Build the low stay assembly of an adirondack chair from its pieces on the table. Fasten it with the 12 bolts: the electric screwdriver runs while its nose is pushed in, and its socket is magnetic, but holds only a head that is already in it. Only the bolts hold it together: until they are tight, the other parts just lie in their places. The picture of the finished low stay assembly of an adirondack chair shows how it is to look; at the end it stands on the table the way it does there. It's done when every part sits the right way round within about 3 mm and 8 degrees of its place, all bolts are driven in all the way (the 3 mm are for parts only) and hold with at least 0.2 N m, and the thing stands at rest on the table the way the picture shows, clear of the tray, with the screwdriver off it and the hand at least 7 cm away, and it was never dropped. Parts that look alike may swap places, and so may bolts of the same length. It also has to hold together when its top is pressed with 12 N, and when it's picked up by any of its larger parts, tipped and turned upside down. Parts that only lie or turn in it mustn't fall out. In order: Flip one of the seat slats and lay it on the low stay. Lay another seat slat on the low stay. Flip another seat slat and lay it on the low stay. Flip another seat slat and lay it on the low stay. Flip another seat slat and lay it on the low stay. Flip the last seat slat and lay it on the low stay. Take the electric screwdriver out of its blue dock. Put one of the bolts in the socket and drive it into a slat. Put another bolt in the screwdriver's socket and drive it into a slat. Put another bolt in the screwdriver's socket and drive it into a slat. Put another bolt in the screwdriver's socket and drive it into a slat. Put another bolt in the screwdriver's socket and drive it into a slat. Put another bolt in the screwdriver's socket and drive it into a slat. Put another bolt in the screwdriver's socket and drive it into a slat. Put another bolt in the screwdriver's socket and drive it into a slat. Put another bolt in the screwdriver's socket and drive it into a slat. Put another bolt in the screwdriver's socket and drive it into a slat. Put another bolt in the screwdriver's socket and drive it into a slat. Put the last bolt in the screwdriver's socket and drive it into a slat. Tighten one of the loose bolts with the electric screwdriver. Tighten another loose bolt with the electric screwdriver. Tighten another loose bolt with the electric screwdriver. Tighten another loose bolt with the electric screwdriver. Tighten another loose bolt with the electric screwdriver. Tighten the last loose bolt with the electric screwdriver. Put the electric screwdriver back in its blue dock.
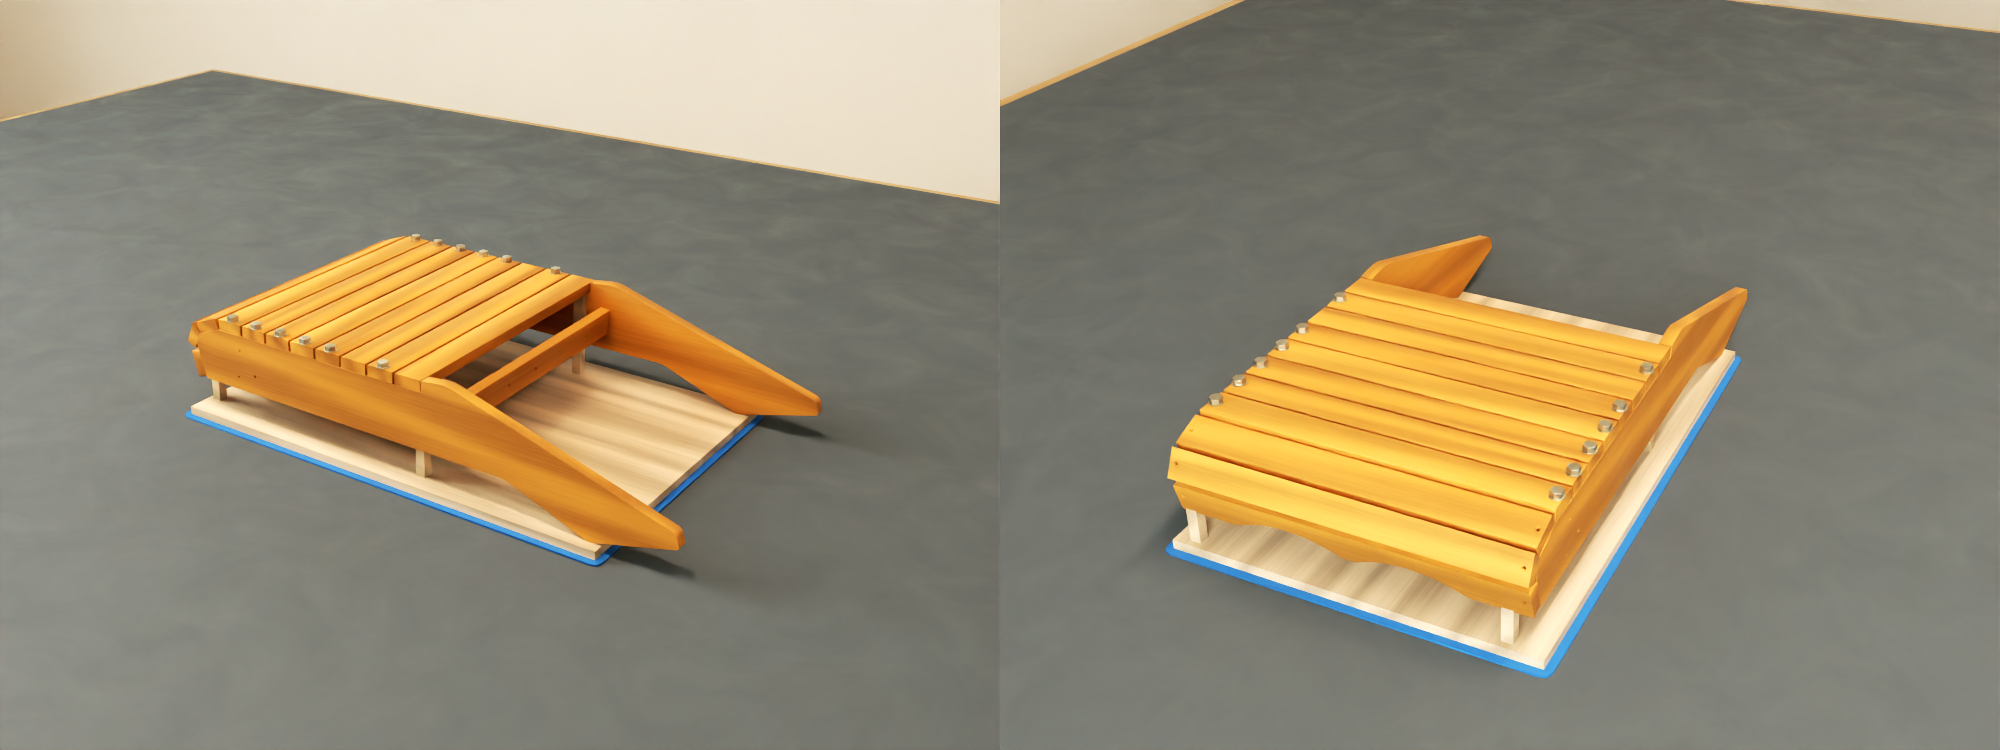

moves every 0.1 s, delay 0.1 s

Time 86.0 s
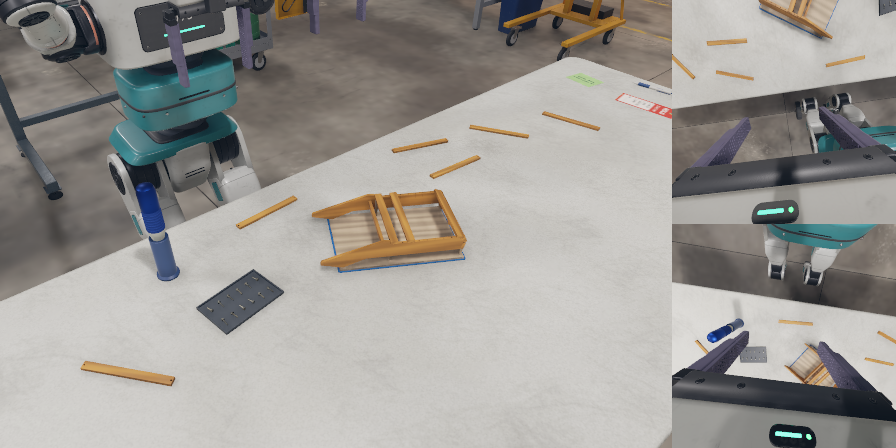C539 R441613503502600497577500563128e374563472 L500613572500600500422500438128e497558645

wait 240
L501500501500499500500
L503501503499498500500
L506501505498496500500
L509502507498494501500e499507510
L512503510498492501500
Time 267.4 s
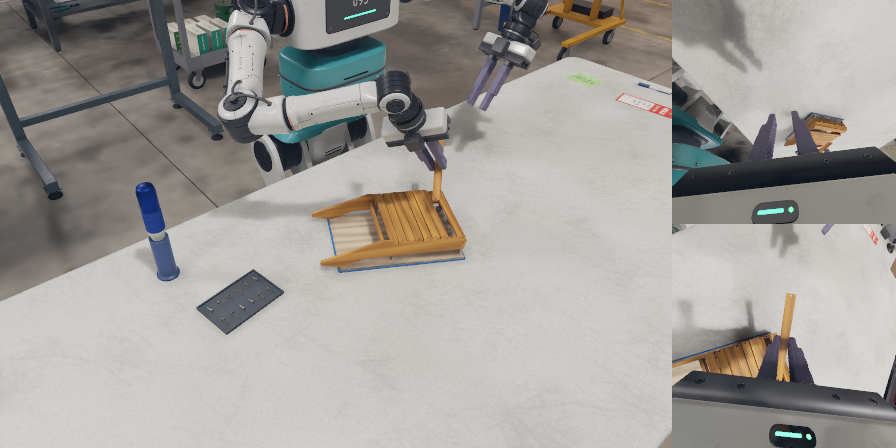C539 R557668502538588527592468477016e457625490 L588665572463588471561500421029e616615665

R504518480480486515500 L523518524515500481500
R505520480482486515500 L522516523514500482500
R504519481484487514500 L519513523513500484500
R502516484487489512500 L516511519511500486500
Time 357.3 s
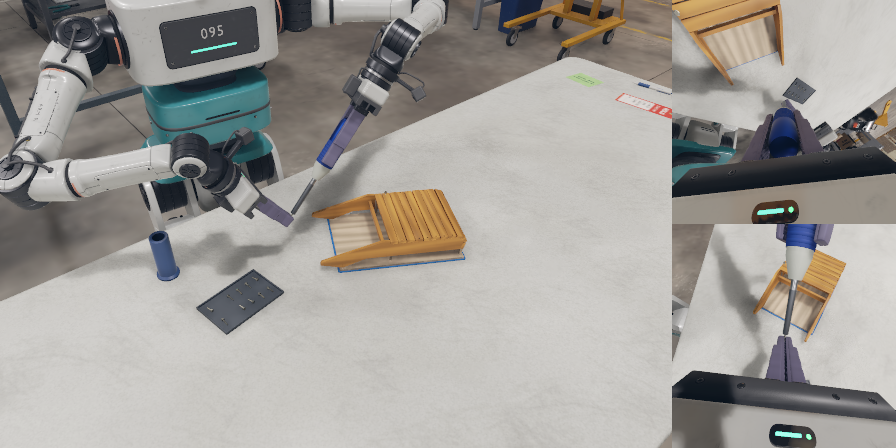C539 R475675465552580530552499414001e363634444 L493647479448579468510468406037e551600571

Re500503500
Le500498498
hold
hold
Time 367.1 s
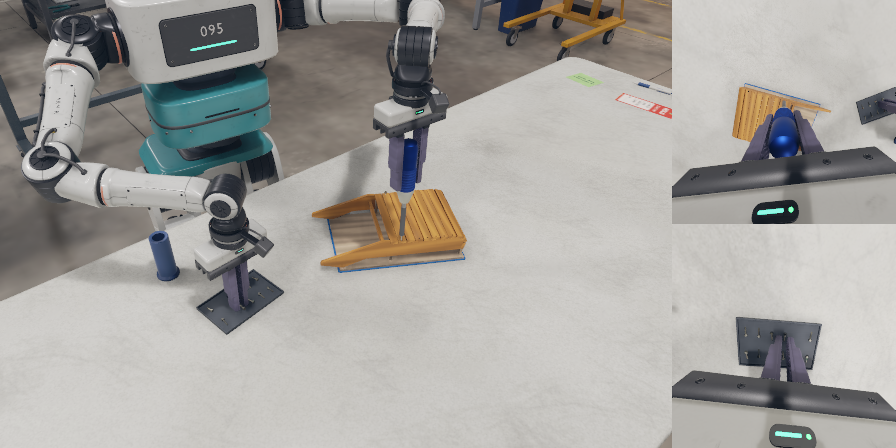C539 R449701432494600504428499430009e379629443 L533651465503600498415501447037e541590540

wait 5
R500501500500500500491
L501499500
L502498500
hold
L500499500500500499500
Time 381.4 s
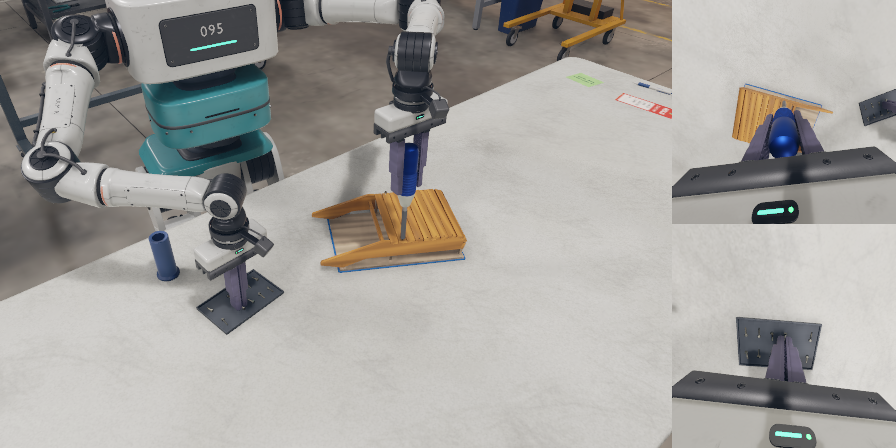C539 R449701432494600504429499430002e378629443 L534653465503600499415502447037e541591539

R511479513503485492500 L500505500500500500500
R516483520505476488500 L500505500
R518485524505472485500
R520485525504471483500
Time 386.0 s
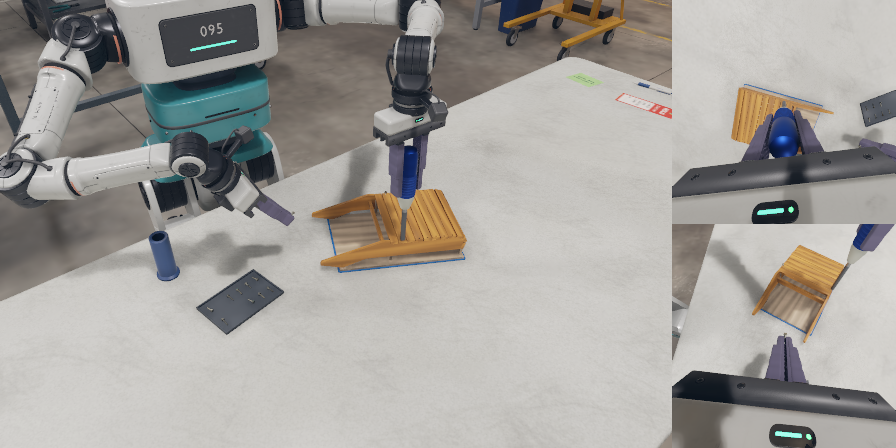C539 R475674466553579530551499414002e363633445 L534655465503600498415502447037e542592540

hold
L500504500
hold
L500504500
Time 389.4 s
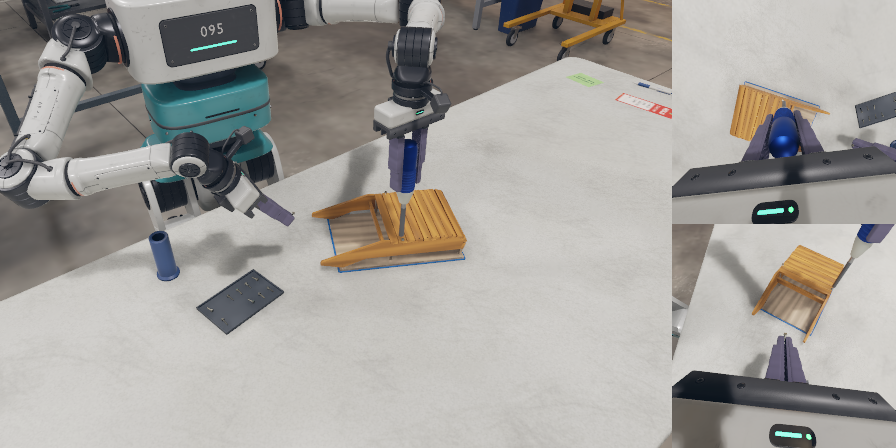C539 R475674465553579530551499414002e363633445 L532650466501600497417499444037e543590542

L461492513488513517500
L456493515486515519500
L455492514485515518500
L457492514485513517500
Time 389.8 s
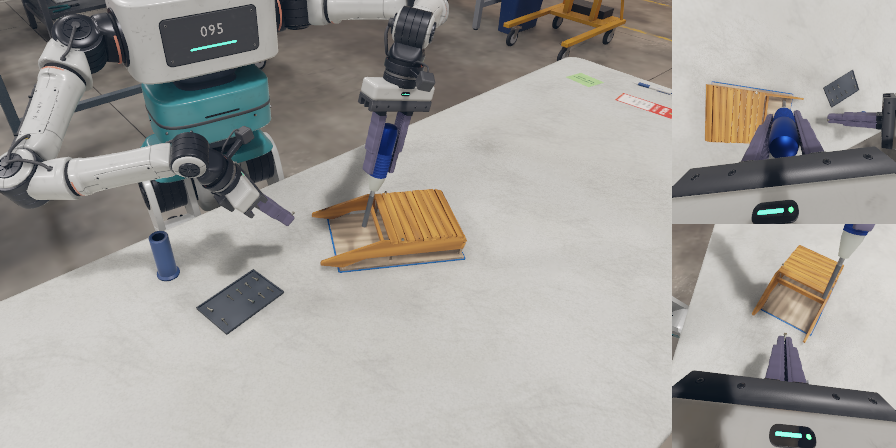C539 R475674465553579530551499414002e363633445 L515646471475595480412469464037e549596557

L462493515486512515500
L469494514487510512500
L476496510489507510500
L484497507493505507500
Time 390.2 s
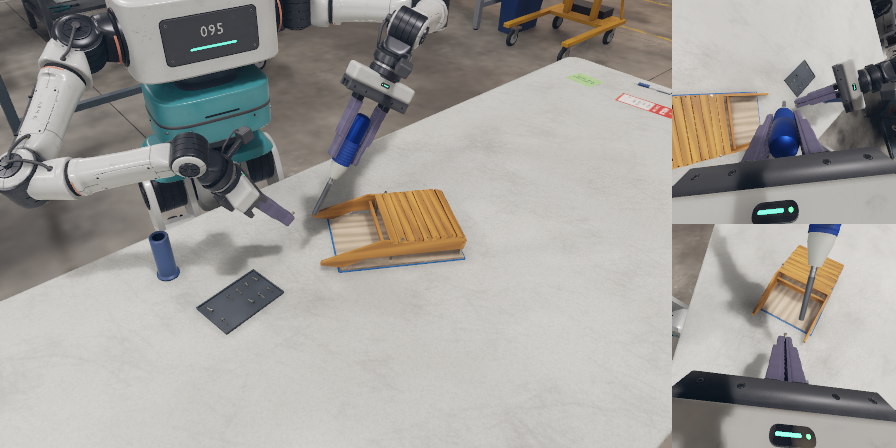C539 R475674465553579530551499414002e363633445 L500644476455584469416449485037e551601568

L491498504496503504500
L495498501
hold
L500499500
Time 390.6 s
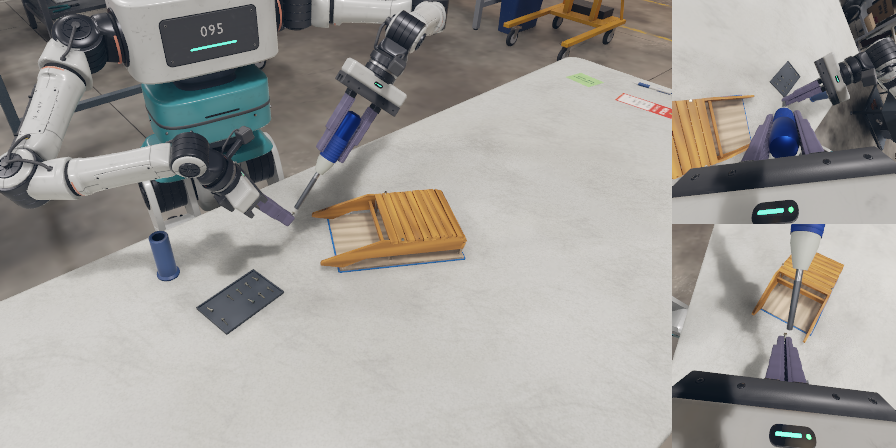C539 R475674465553579530551499414002e363633445 L495644477448578465419442493037e551604572

hold
hold
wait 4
L500501501
L499504502
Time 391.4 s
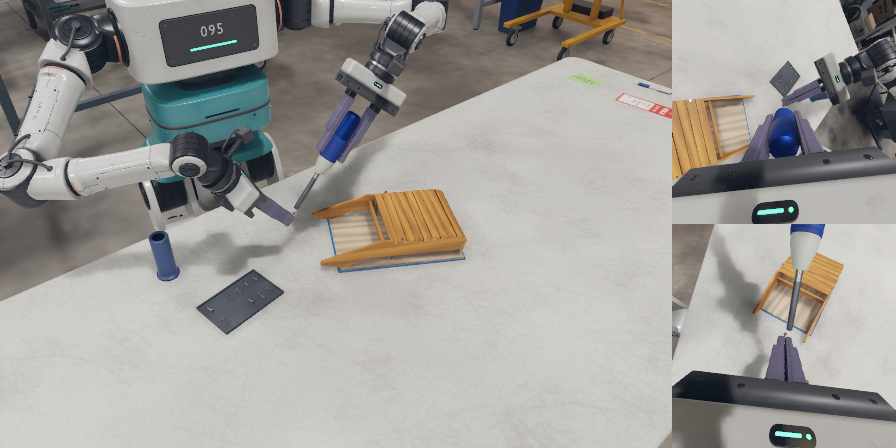C539 R475674465553579530551499414002e363633445 L495644477448578465419442493037e551604572

L498505503
R499499500 L497504502
L497503501
L497502500500501501500
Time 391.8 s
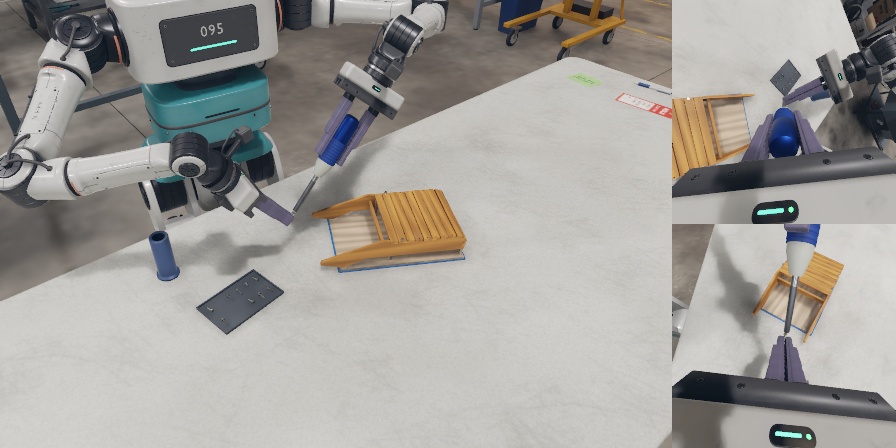C539 R475674465553579530551499414002e363633445 L494646478448578465419442493037e551605573

L498502500
L498501501
L499501501
L501501500500500500500
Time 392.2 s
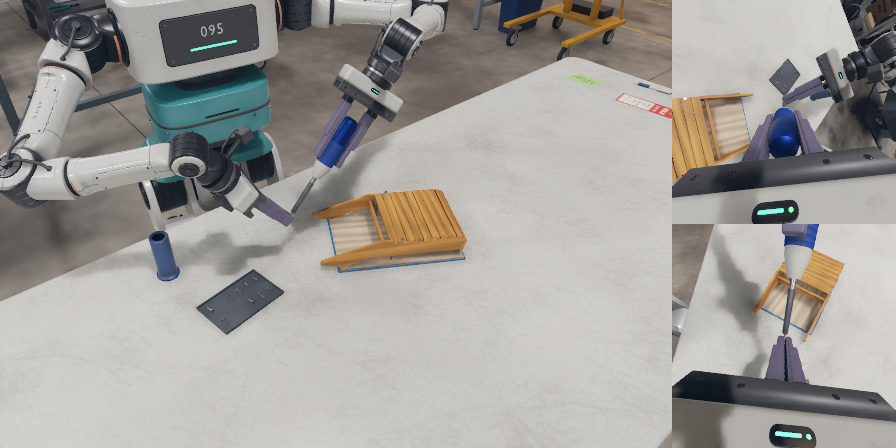C539 R474675465552580530551499414002e363633445 L494647478447577465419441493037e551605573

L501500498
L500499497
L499499497
L498499498e500496499
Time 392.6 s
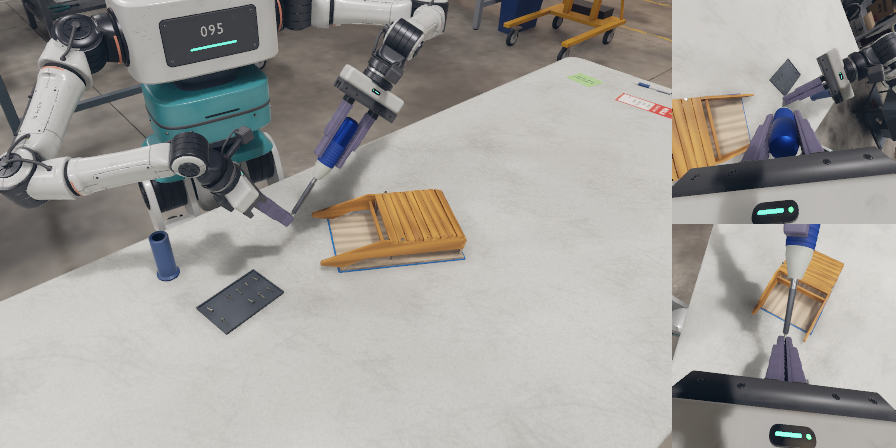C539 R474675465552580530551499414002e363633445 L494647478447577466419442493037e551605572

L498499500
L497499502
L498501501502496502500
L499502500506492504500
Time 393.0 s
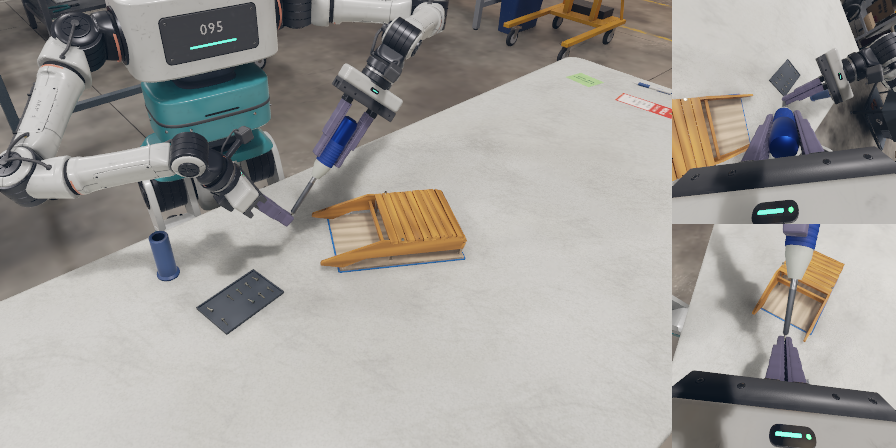C539 R474675465552580530551499414002e363633445 L494647478447577465420441491037e551604573

L499502499512484507500
L499502500518475510500
L499501500522469513500
L500500500524465514500
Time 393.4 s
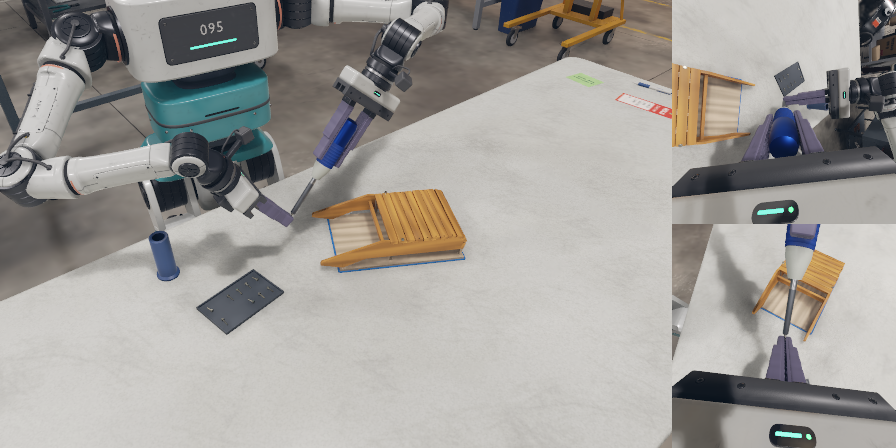C539 R474675465552580530551499414001e363632445 L493647478447578466434437458037e551603572

L500500500526464515500
L500500500526465515500e500492498
Re501502499 L499501500524467514500
L498501501522470512500e500494498
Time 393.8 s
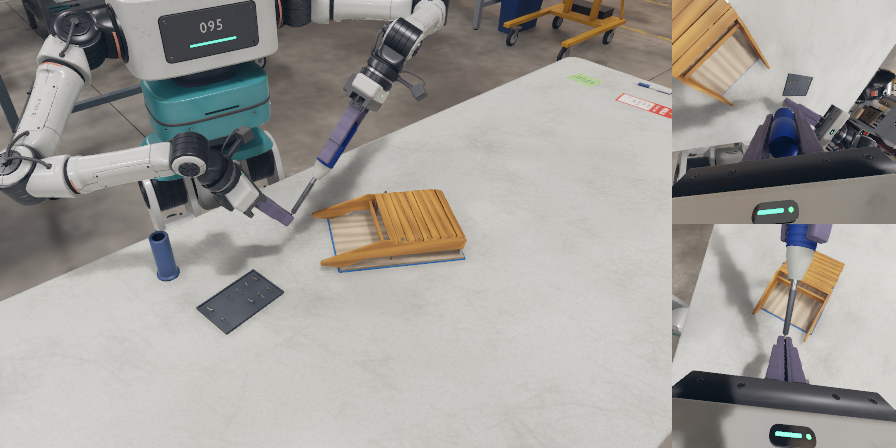C539 R475674466552580530551499414002e363632445 L493647479448579467490456411037e551601571

Re500503499 L499501501515480508500
L499499500506492503500e500495499
Re501503499
Le500496499
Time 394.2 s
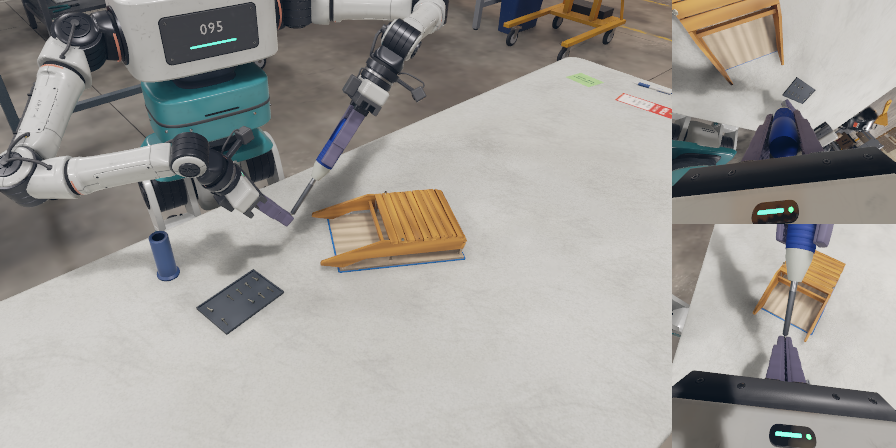C539 R475674465552580530551499414001e363632445 L492647479448579468510468406037e551600571

hold
hold
hold
hold
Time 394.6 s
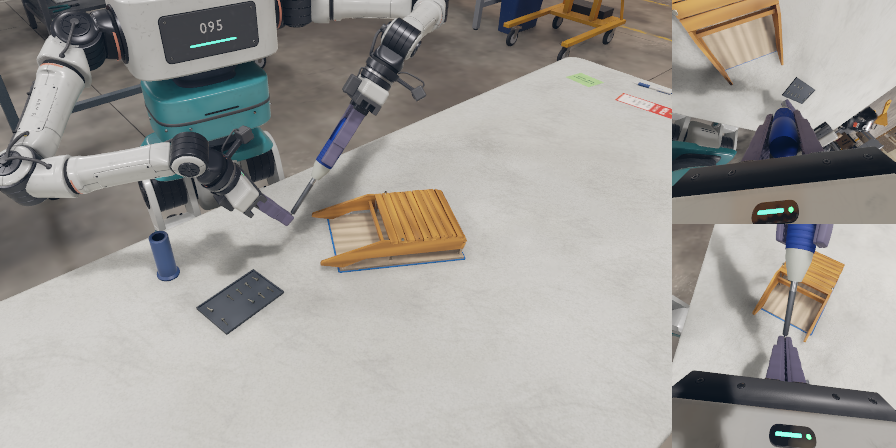C539 R475675465552580530551499414001e363632445 L492647479448579468510468406037e551599571

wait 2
R501500500500500500521
L500499501
hold
L501498500
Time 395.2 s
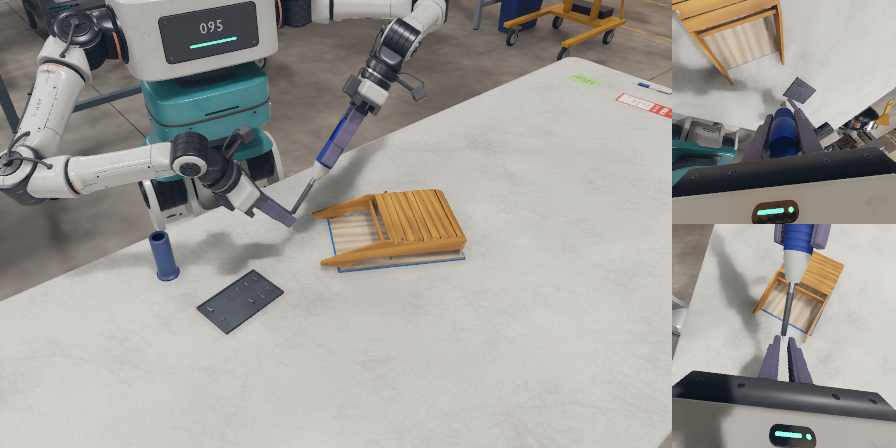C539 R475674465552580530551499414022e363632445 L492647479448579469509469405037e551599571

hold
hold
hold
hold
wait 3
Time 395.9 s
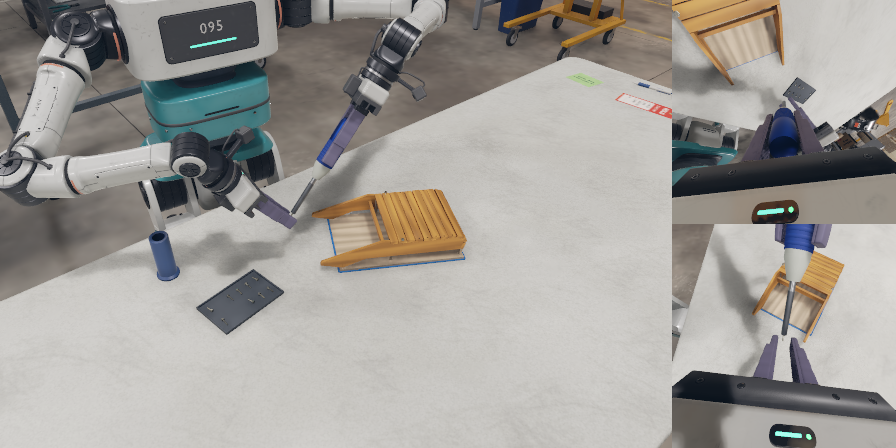C539 R475674465552580530551499414022e363632445 L492647479448579469509468406037e551599571

hold
hold
hold
R495498497499499500500 L503495501
R487496491497497500503 L507490504500501500500
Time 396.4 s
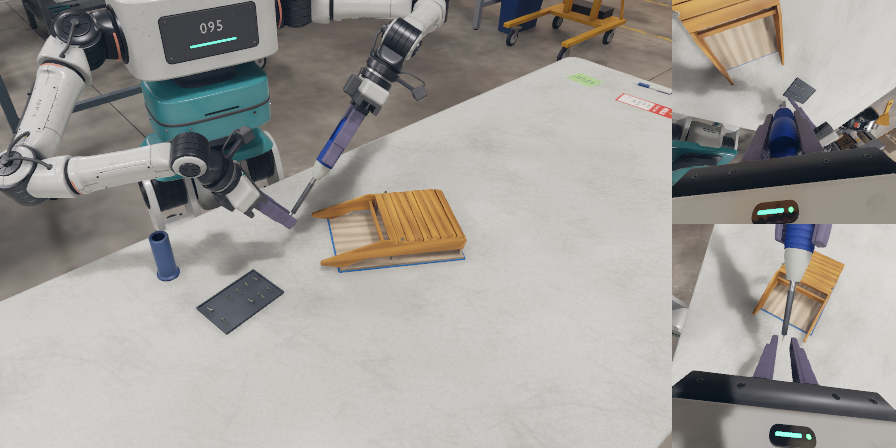C539 R474674465552580530552499414022e362632445 L493647479448579469509469406037e551599571

R484500487491490499500 L513489508499504496500
R485507486483481499496 L520491512498508491500
R486512485479475500500 L524495515498512487500
R488512483479473501495 L527498516498515485500
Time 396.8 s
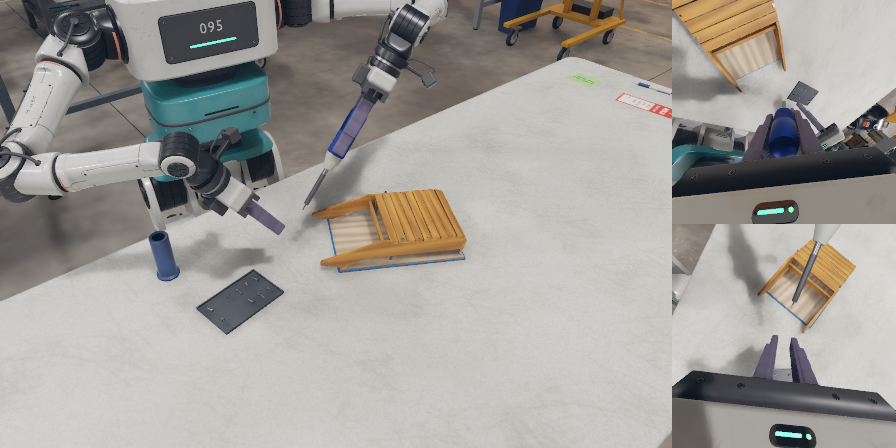C539 R468676459546585524571481433020e360629444 L501643484454584473494466406037e551597574

R488513483480472502500 L527500516498516484500
R488512483480471502500 L527501516499517484500
R487512484481471503500 L527501517500518484500
R487510484483471503496 L528502517500518485500
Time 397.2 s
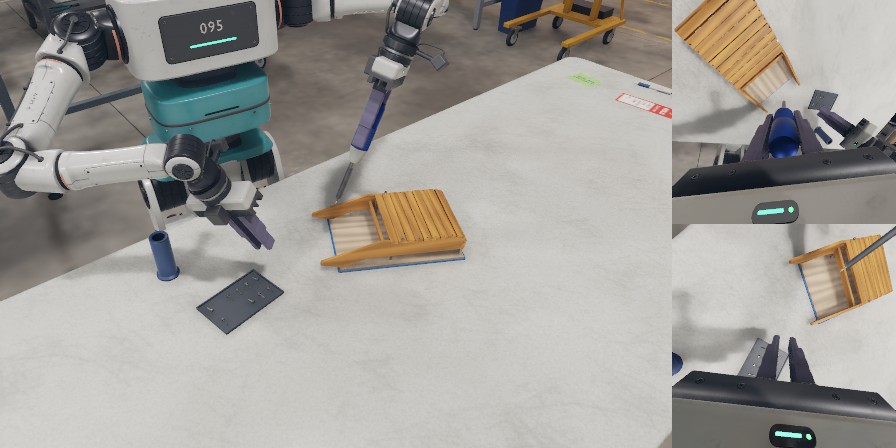C539 R463681451535592516592469477017e363625442 L514644492470593481462470412037e551595575

R488511484484470504500 L528501517501518486500e500493504
R488513485485469505500 L528498517502519486500
R487513484486469505500 L528498516503519486500
R486512484487469506497 L527500516504518487500
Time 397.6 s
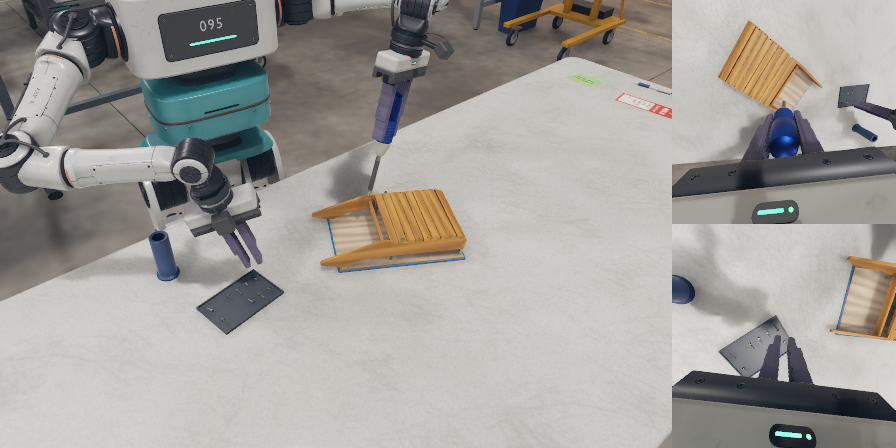C539 R457687445523597508593475528013e366622441 L527644499486599490434483427037e551593576

R486511484488469507500 L525500515504517488500
R487511484490469507500 L522499514504515490500
R488511486492472507500 L516501511503512492500
R490508488493477506500 L511504507502508495500
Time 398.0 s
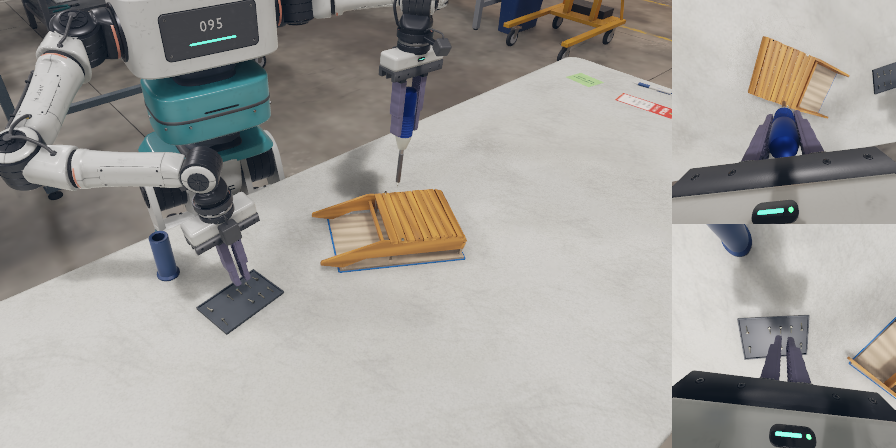C539 R452691439513599501575489565010e368620440 L536644504499600497419497442037e551592577

R493505491495483505500 L506506505502505497500
R496504494497489504500 L502506503
R498502497498494502500 L499504501
L499501500
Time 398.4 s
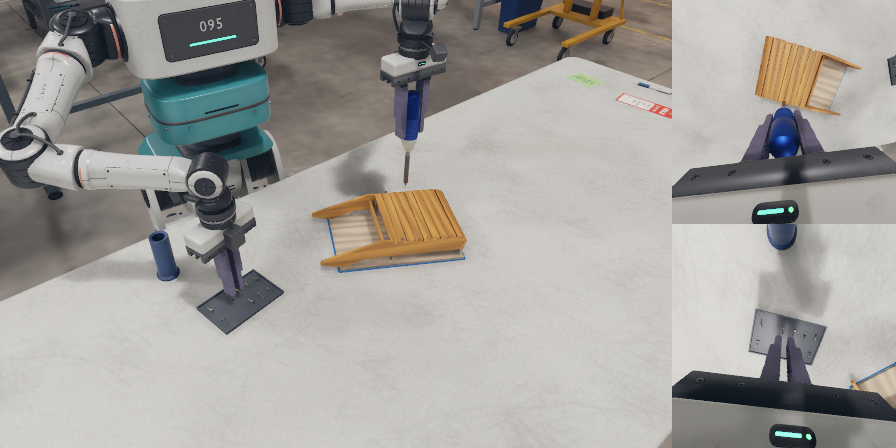C539 R449694436506600497558499582010e371619440 L538647506503600499415502447037e551593578

R499500500500499500500
hold
hold
hold
hold
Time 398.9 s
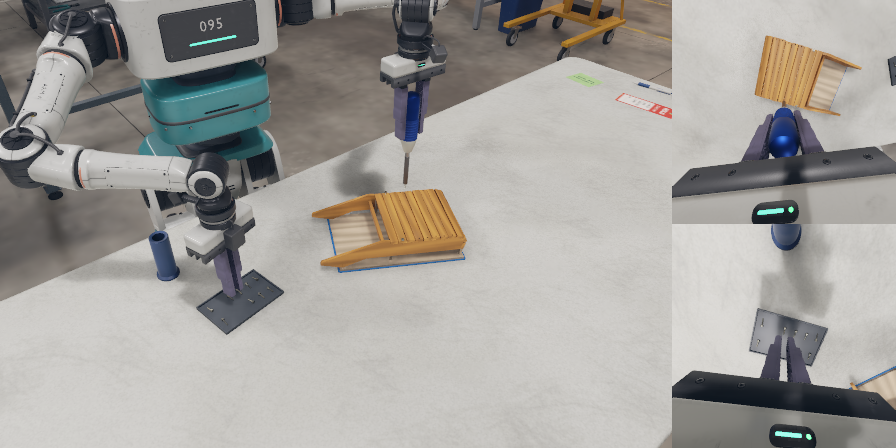C539 R449694436506600497557499582010e371619440 L538647506503600499415502447037e551593578

hold
hold
hold
hold
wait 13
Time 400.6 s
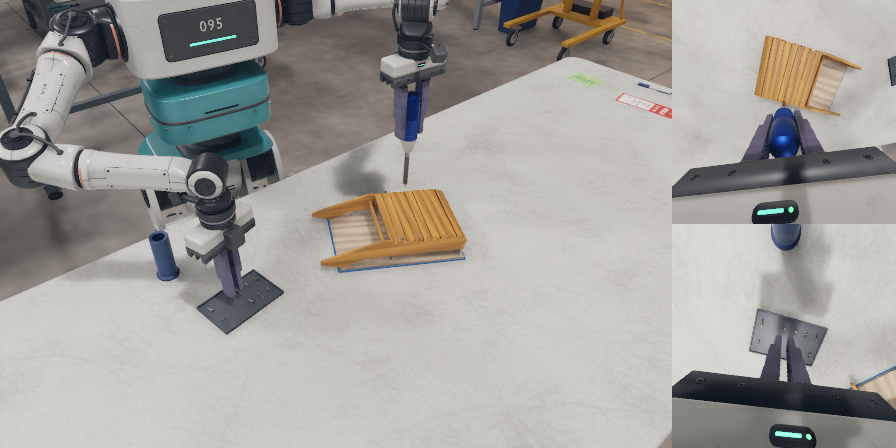C539 R449694436506600497557499582010e371619440 L538647506503600499415502447037e551593578

hold
hold
hold
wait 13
R500501500
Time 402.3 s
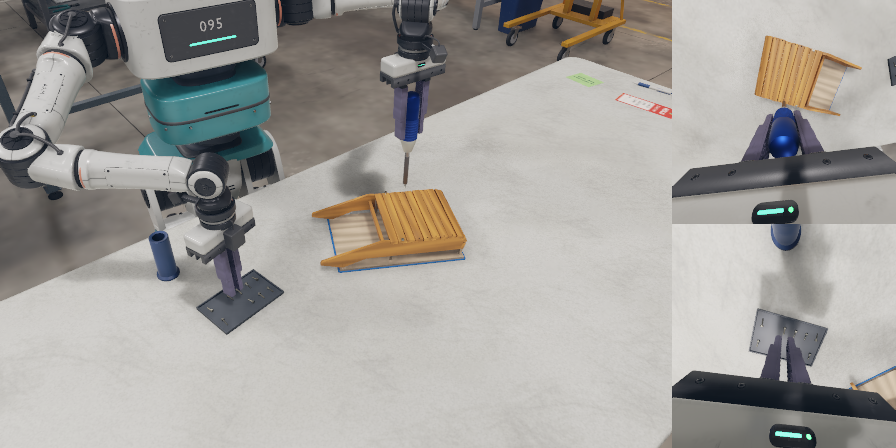C539 R449694436506600497557499582010e371619440 L538647506503600499415502447037e551593578

R499507501500502500500 L498501502
R498515502500503500500 L496503503
R498515501500503500500 L495505504
R498510500 L495505503
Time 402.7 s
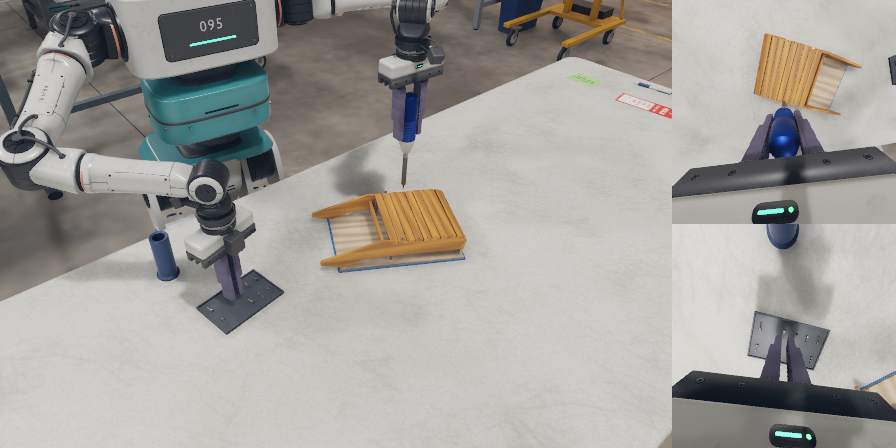C539 R449699436506600497560499580010e371621440 L537649507503600499415502447037e551594579

R500506500 L497504502
R501505499 L499502500
R501504499 L500501500
R500503500 L500501500
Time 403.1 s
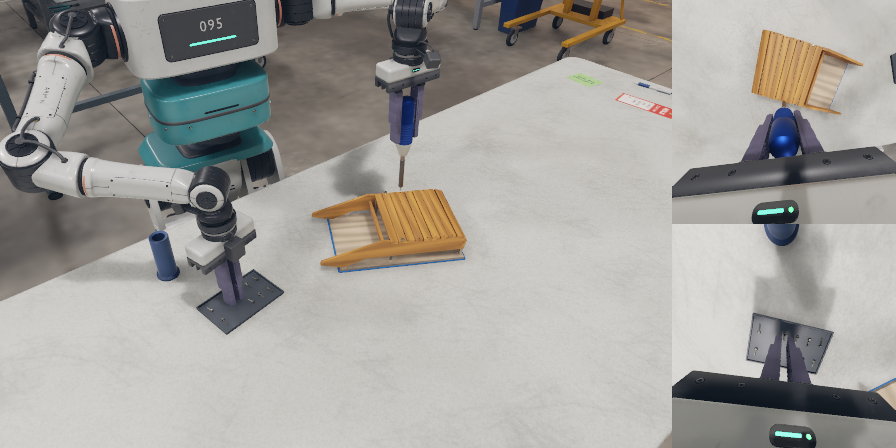C539 R449701436506600497560499580010e371622441 L536651508503600499415502447037e551594580

R500502500
hold
hold
L500499499
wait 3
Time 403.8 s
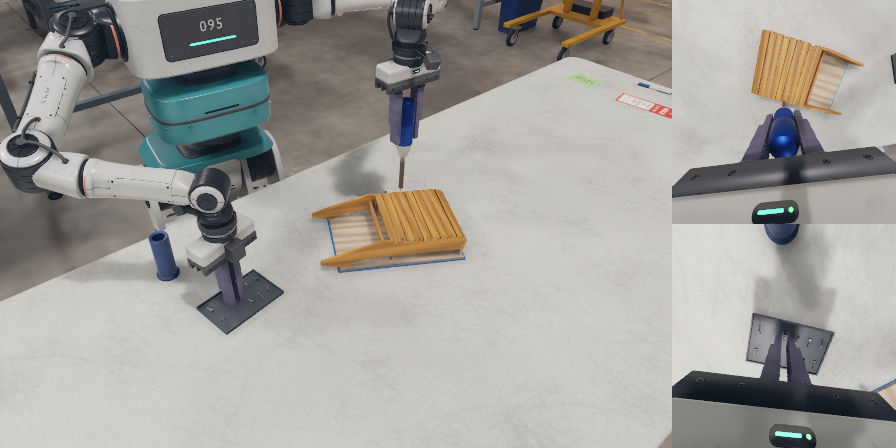C539 R449702436506600497560499580010e371622441 L536651508503600499415502447037e551594579

hold
hold
R500501500500500500490
L499498501
L499498502
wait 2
L500499499
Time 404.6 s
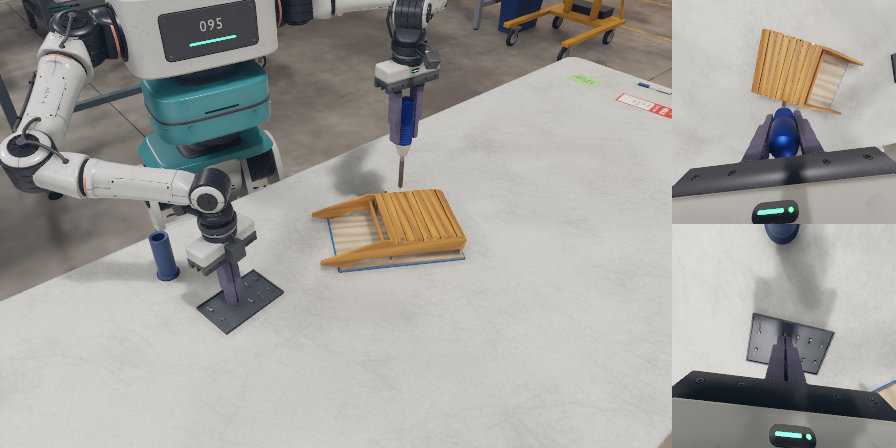C539 R449702436505600497560499580002e372622441 L536651508503600499415502447037e551594580

L501499498
hold
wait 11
L499498500
L498498500
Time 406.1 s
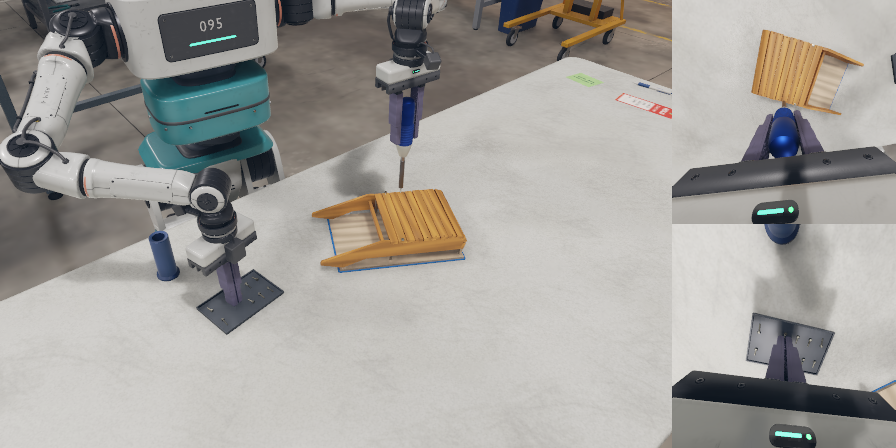C539 R449702436505600497560499580002e372622441 L536651508503600499415502447037e551594580

hold
L499499500
L500499500
L501499500
hold
L501499500
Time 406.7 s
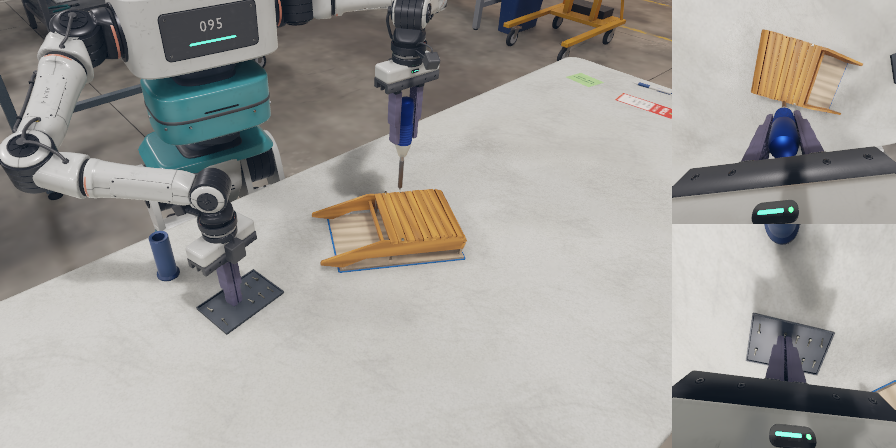C539 R449702436505600497560499580002e372622441 L536651508503600499415502447037e551594579

hold
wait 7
L500498500
L500496500
L501493498
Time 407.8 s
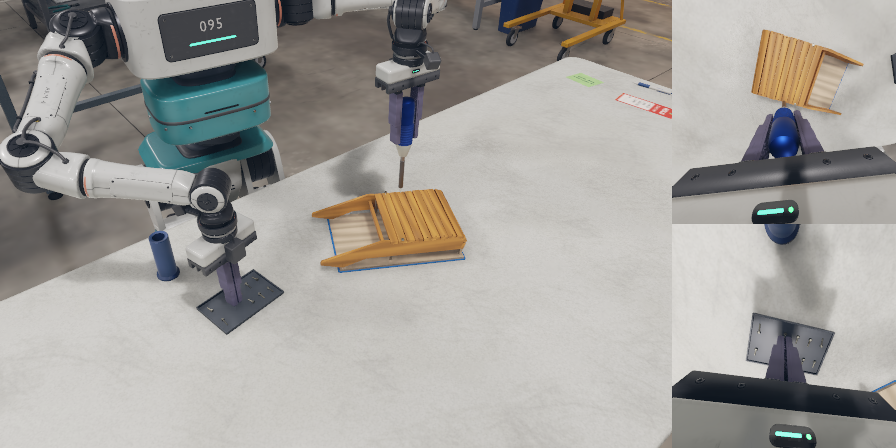C539 R449702436505600497560499580002e372622441 L536651508503600499415502447037e551594580

L503490495
L503491494
L502495497
hold
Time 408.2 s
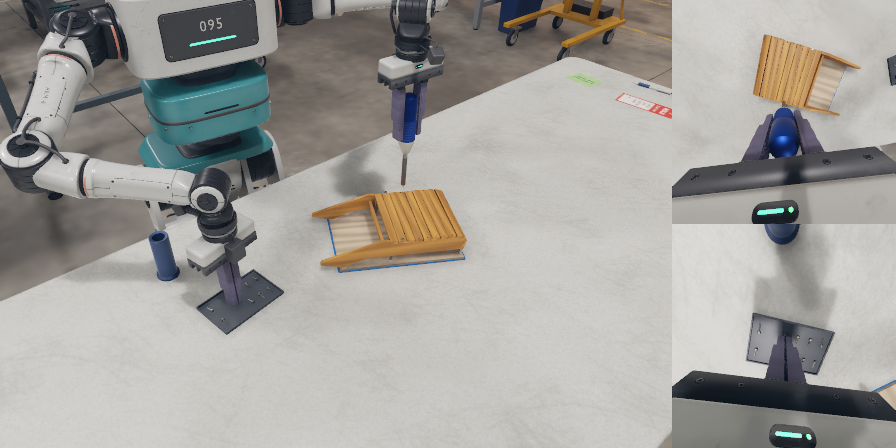C539 R449702436505600497560499580002e372622441 L537648506503600499415502447037e551594578

hold
hold
hold
hold
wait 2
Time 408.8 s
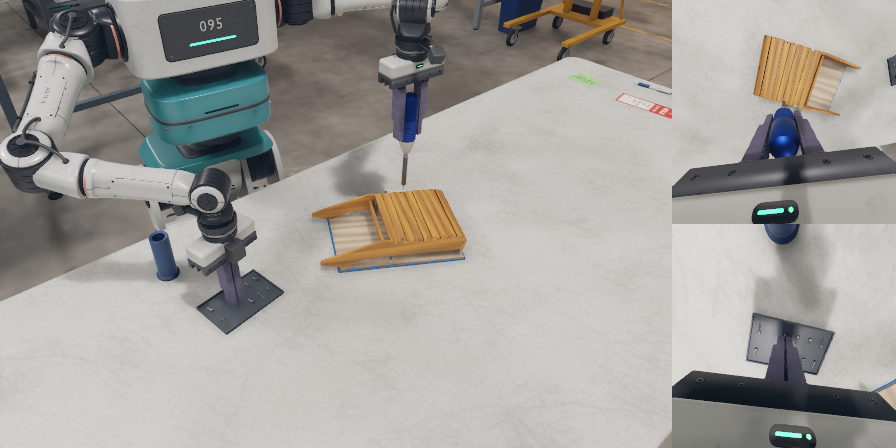C539 R449702436505600497560499580002e372622441 L538648506503600499415502447037e551593578

L499501502
L497505505
L496507506
L498505503
L500503500
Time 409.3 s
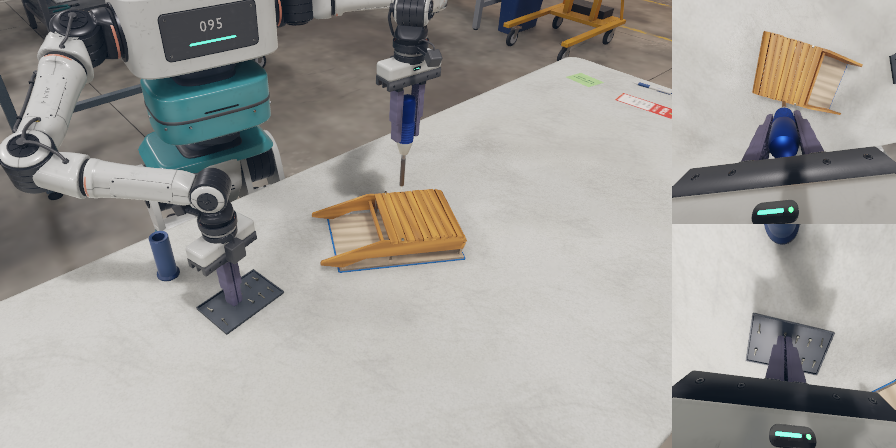C539 R449702436505600497560499580002e372622441 L536650508503600499415502447037e551595580

hold
L500501499
L500500500
hold
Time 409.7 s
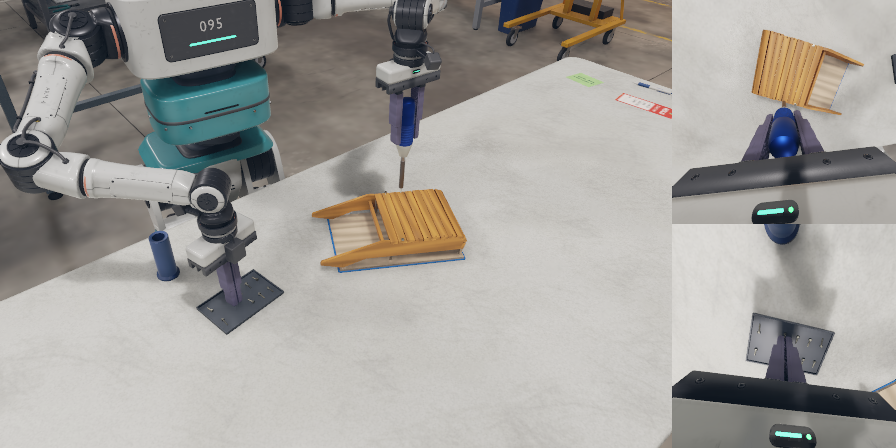C539 R449702436505600497560499580002e372622441 L536652508503600499415502447037e551595580

hold
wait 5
L500500500
L500501500
L500502500
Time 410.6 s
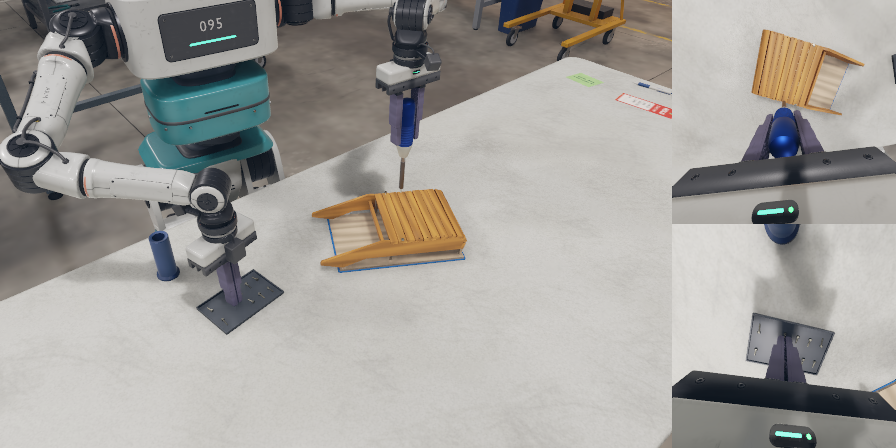C539 R449702436505600497560499580002e372622441 L537652508503600499415502447037e551595580

L500502500
L500502500
L500501500
L500500500
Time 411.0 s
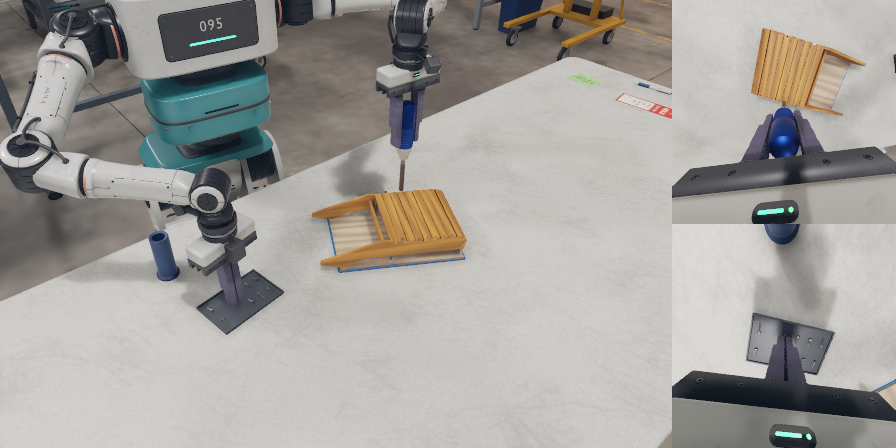C539 R449702436506600497560499580002e372622441 L537653508503600499415502447037e551595580

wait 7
L499500500
hold
L498499500
L498500499
hold
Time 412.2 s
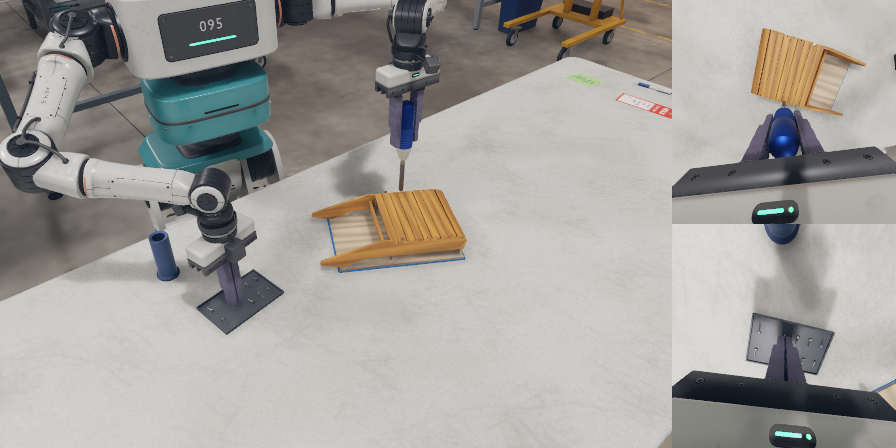C539 R449702436505600497560499580002e372622441 L536653508503600499415502447037e551595580

L500500500
L501500500
hold
L500500500
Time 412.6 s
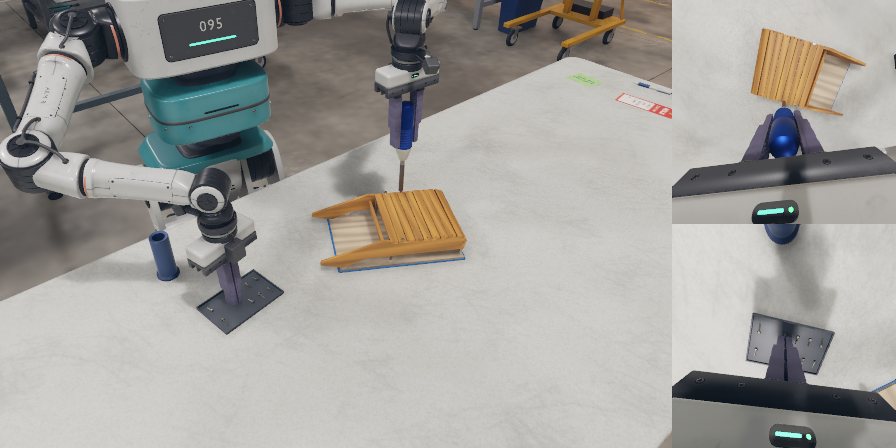C539 R449702436506600497560499580002e372622441 L536653508503600499415502447037e551595580

hold
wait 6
R500499501
R501490502500502499500 L500503500
R503481503501506498500 L500505500
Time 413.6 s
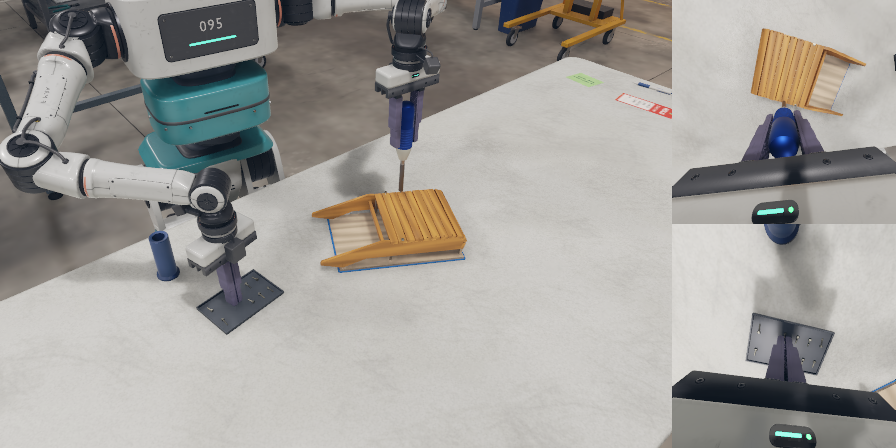C539 R449701436506600497560499580002e371622441 L536653508503600499415502447037e551596580

R508480508504515495500 L500505500
R512484514507525493500 L500505501
R514487517509530492500
R516488517510531492500
